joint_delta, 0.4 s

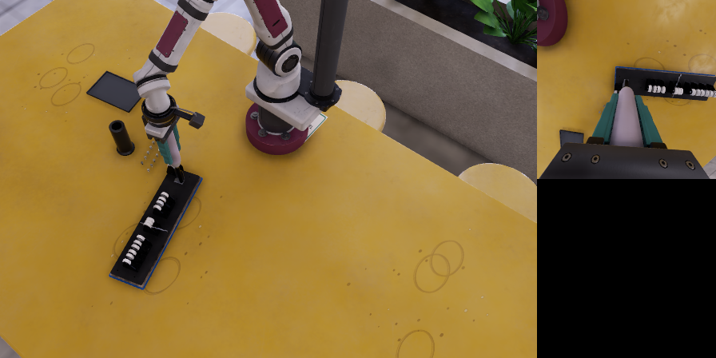R joints 16 12 125 -13 49 45, 292 -83 908, -1 0 -100, 96 29 -1, 29. Camera 673 495 1875, -41 -32 -85, -62 79 0

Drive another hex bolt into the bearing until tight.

R501504503503491501471
